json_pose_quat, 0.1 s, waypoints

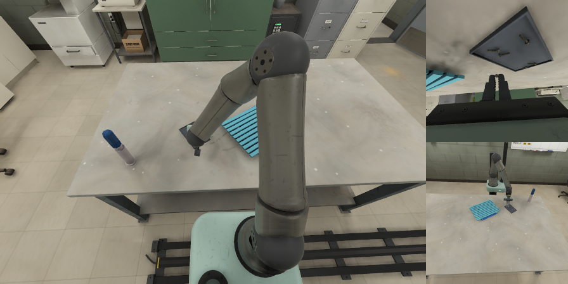R 530 190 47, 74 -5 -67, 6 100 0, 6. Base. Camera 5 149 670, 57 -1 -82, -2 -100 0
{"arm": {"position": [0.530, 0.190, 0.047], "rotation": [0.409, 0.028, 0.912, -0.013], "gripper": 0.006}, "base": [0.000, 0.000, 0.000]}

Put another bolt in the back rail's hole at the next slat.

{"arm": {"position": [0.533, 0.172, 0.062], "rotation": [0.384, 0.040, 0.922, -0.016], "gripper": 0.000}}
